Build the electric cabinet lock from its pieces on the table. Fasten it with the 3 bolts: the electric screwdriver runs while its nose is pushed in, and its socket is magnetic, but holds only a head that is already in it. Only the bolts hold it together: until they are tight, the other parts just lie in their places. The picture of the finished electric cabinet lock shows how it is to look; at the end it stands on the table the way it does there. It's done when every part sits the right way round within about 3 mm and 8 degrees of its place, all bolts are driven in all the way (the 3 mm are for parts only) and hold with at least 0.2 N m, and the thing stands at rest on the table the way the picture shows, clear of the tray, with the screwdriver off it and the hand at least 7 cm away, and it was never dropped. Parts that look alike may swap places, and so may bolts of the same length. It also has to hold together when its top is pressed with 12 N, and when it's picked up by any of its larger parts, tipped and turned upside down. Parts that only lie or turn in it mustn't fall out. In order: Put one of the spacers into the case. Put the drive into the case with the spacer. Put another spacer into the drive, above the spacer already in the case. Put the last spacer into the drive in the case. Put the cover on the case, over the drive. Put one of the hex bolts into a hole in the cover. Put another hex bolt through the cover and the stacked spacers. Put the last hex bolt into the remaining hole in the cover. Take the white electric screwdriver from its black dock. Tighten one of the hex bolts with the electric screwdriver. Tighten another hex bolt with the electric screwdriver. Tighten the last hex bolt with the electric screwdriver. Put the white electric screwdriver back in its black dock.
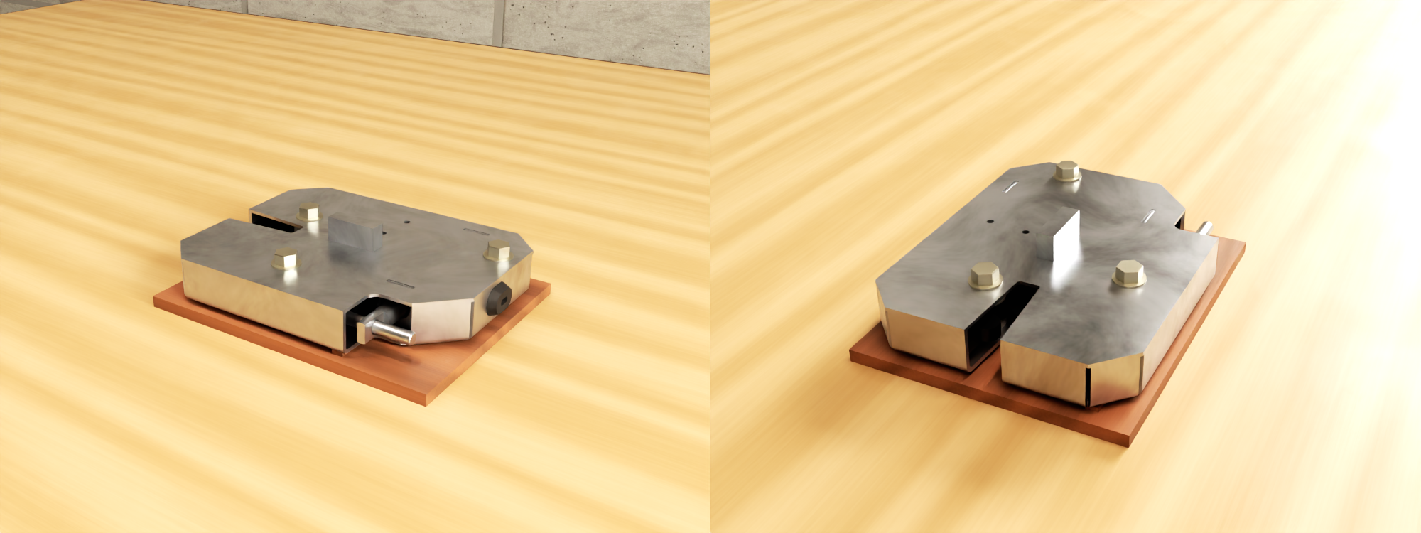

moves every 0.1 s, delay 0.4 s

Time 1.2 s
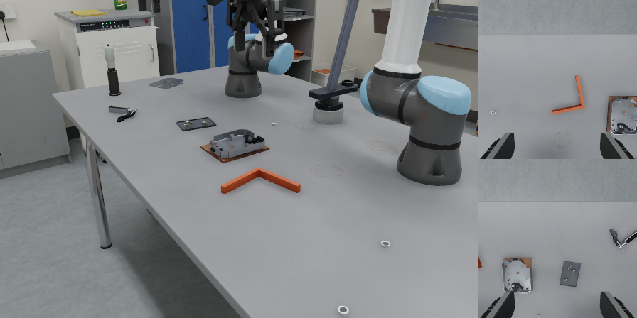C526 R441532540499600500445499584085 L506541450500600500445500584086

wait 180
L502502499500500500497
L508509496
L515516492500500500492
L522524487
L527530483500500500495
L530531481
L530529481499500500495
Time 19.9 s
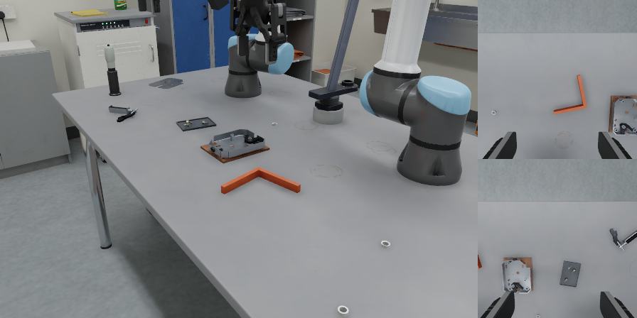C526 R441532540499600500445499584085 L508544448500600500445500584078

L530530481
L530532481499500500495
L530532481
L529532480499500500495
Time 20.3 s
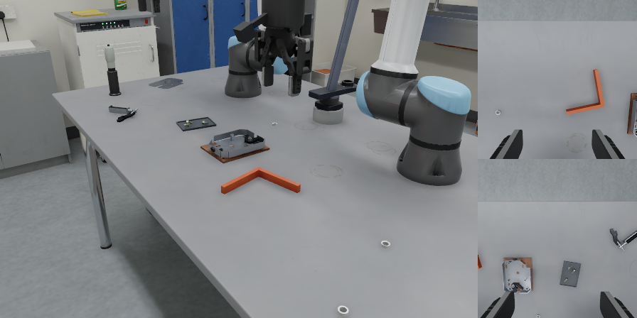C526 R441532540499600500445499584085 L520556441500600501445500584067

L529531481
L531532481500500499495
L531532480
L531532480499500500494
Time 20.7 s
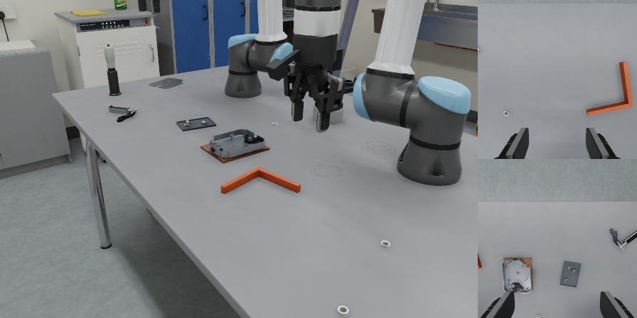C526 R441532540499600500445499584085 L533570432500600500445500584056

L530531480
L529531480499500499496
L528531481
L527529483499500500496
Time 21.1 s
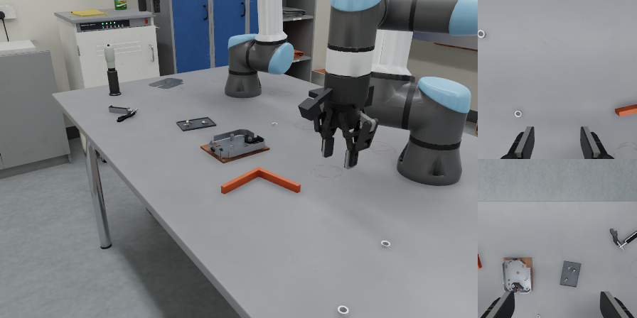C526 R441532540499600500445499584085 L547585423500600501445499584044

L522524486
L518519488
L512512492
L507508496
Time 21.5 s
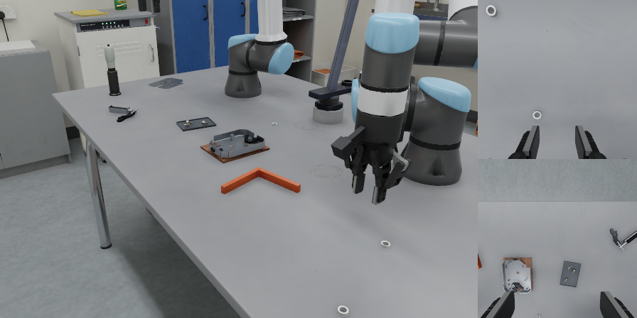C526 R441532540499600500445499584085 L559598415500600501445499584035

hold
L500501499500500499503
hold
L500500500500500500496
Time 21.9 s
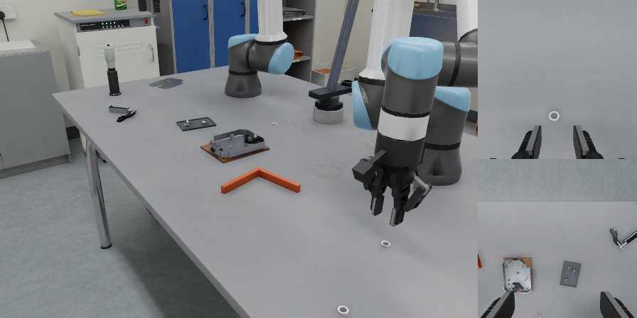C526 R441532540499600500445499584085 L566606411499600501446499584035

hold
hold
hold
hold
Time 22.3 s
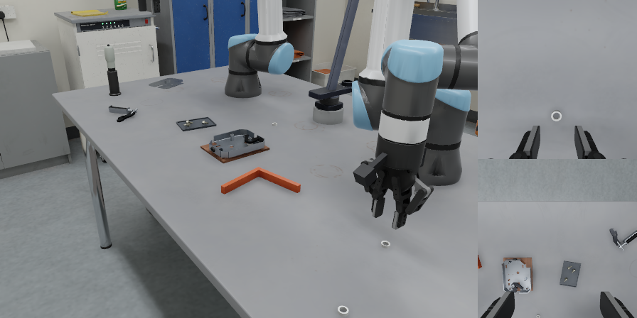C526 R441532540499600500445499584085 L567606410500600501446500584038

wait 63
L500500500500500499500
L500500500501502495500
L500501500503504490503
L501502501505505487503
L502502501506506485495
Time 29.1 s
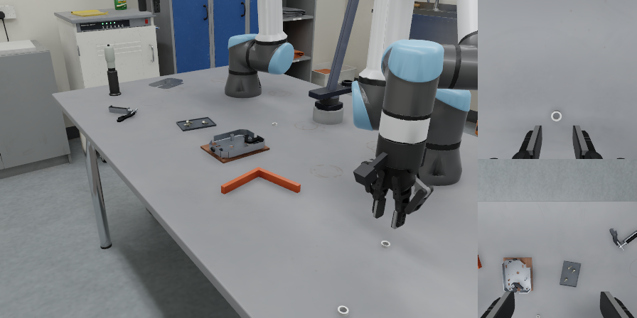C526 R441532540499600500445499584085 L567606410500600500446500584034

L502502500506506485500
L501502500507506485495
L501502500507505485500
L500501500507505485500
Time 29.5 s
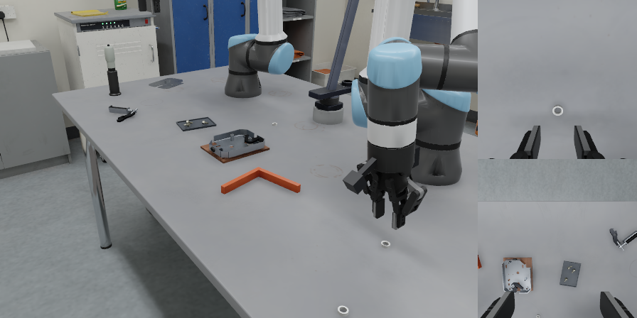C526 R441532540499600500445499584085 L567607411516599505451503587037

L500501500508505485500
L501503500508505485500
L501506501508505487503
L501509501507504489500
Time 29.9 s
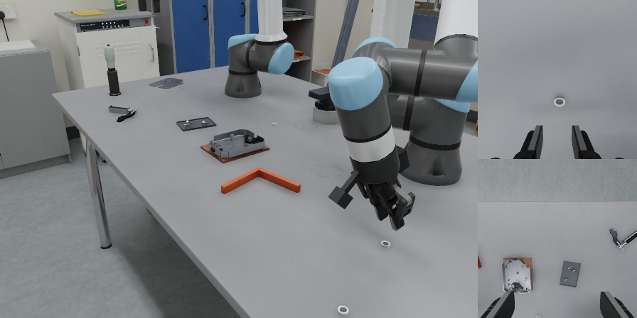C526 R441532540499600500445499584085 L568607411538592512460505591032

L501512500505502493496
L500513500502501497500
L500508499
hold
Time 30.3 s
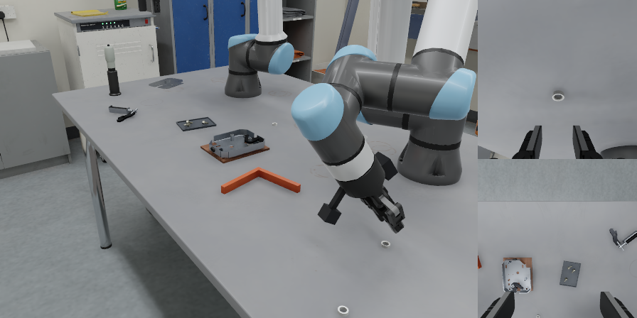C526 R441532540499600500445499584085 L568609411557580519468501595035

L500500500
hold
hold
hold
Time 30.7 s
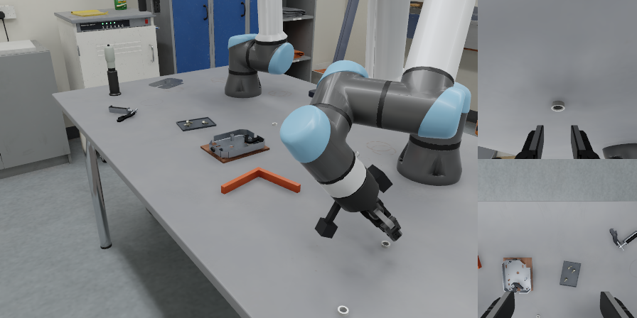C526 R441532540499600500445499584085 L568613411561576520469500595030

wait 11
L500500500500500500503
L500503500500500500503
L500507501500500500495
L500509501
L499508501
L499508501
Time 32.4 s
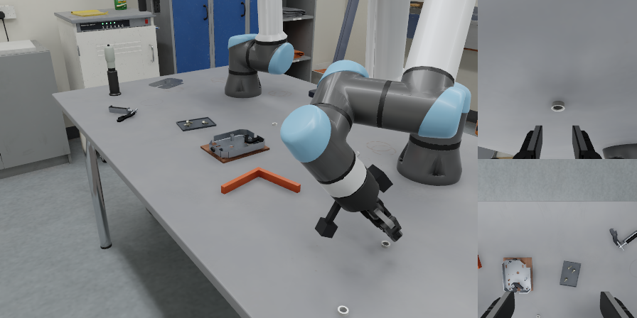C526 R441532540499600500445499584085 L568613411561577520469500595033

L500508500
L500506500
L500502500500500500503
L500500500500500500503
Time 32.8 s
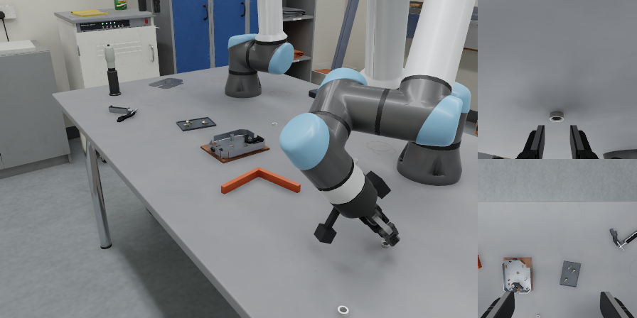C526 R441532540499600500445499584085 L568617411561576520469500595028

L500500500500500500477
hold
hold
hold
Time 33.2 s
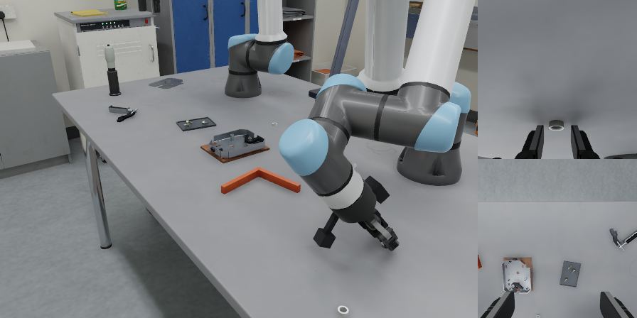C526 R441532540499600500445499584085 L568619411561576520469500595031

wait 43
R503502499498502499496 L501494500
R509505497495507497500 L501482500
R513508496492511496492 L497471504502500501500
R515509495490513495500 L491466511507501502500
R517510495489514494496 L485467517512502503500
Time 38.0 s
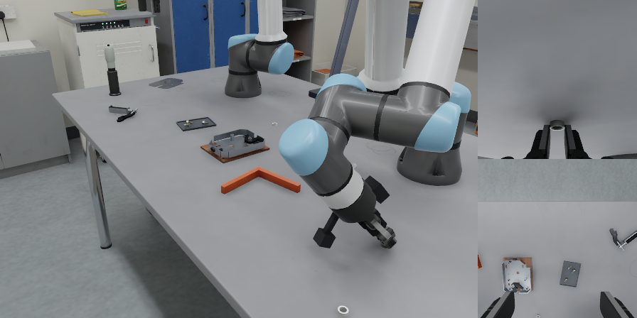C526 R441532540499600500446499584085 L568619411561576520469500595015

R517509495490514493500 L481475523516503504500
R517509495490514492496 L479484526518503504500
R516509494490514492500 L479489526518502505500
R516509494490513492496 L478490526518502506500
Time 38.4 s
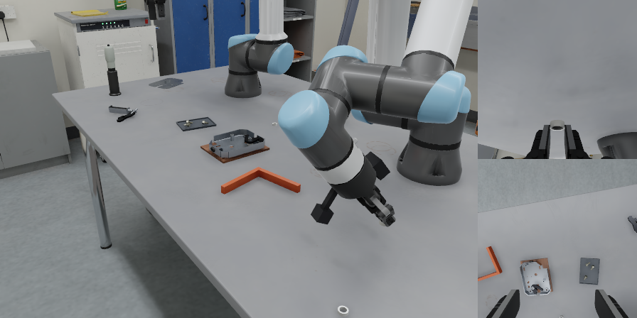C526 R447536538505599488461513591073 L565606414560577524471493595015

R517510495491513491500 L477490527519503506500
R517509496491513490495 L476490528519502507500
R516509496491513490500 L477490528518502507500
R515509495491512489496 L477490527518502507500
